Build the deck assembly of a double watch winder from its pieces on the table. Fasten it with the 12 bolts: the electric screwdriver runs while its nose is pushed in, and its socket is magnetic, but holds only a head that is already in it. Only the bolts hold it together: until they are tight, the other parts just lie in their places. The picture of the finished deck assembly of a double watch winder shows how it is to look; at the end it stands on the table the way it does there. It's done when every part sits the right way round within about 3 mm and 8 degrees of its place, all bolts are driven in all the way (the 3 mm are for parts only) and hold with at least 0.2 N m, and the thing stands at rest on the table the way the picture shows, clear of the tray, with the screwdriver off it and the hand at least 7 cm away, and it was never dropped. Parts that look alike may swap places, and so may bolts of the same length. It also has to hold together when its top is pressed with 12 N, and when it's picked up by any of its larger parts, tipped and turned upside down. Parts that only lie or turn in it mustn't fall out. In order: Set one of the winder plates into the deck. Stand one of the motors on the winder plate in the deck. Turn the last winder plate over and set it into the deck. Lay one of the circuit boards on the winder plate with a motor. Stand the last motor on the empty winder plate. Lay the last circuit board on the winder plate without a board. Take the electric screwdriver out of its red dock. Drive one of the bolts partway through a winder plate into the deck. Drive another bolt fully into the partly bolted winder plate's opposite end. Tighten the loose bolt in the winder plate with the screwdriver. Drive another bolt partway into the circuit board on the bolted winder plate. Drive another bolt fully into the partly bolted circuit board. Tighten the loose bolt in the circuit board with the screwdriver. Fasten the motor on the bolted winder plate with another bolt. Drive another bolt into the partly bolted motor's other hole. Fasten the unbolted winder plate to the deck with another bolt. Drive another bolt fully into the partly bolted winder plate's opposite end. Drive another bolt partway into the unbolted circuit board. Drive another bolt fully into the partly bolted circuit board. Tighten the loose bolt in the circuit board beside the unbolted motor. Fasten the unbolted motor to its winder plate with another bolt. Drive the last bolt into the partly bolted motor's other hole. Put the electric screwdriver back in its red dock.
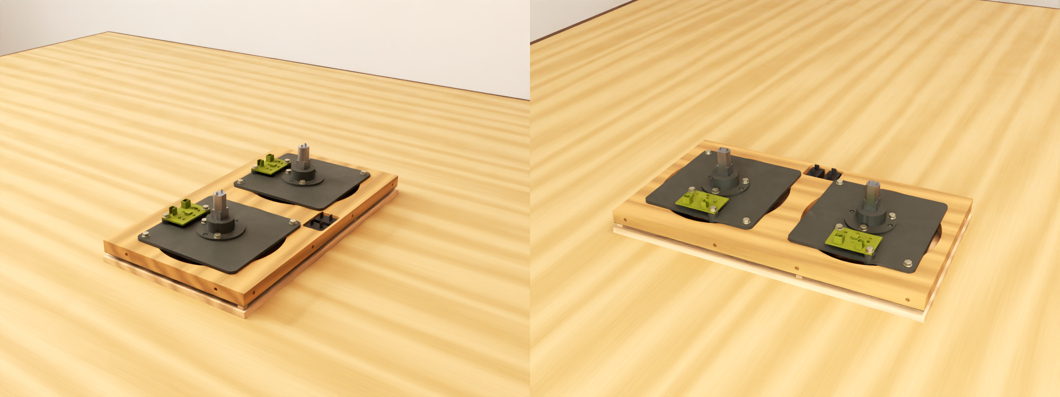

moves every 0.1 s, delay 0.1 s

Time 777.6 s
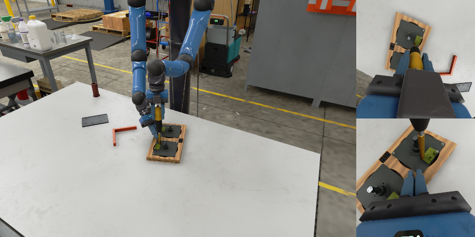C534 R477691488546566441422499438007e442623596 L479652475501599484400501495031e510615555

hold
hold
hold
hold
hold
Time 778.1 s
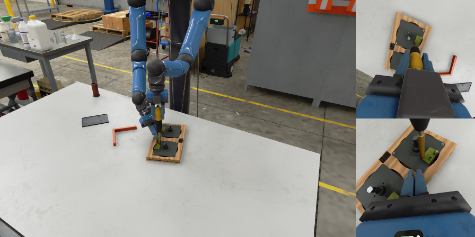C534 R477691488546566441422499438007e442623596 L479652475501599484400501495031e510615555

hold
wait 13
L500503500
L500501500
L500500499
L500500499
